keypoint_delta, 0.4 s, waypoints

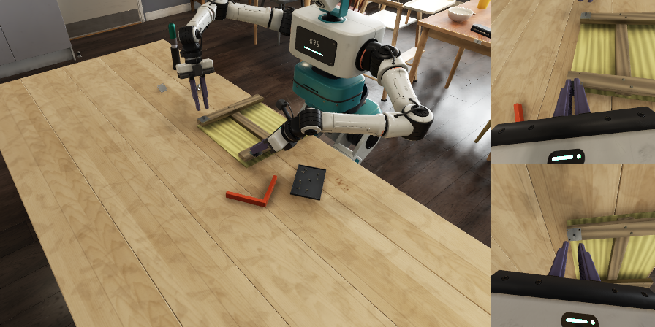R -169 738 1194, 13 95 -28, 92 -1 40, 22. L 30 757 955, -57 70 42, 59 -1 81, 6. Base. Camera 839, 0 65 76, 100 1 0

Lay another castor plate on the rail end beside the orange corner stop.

R500500500 L499501502497500496504500505 B500500500
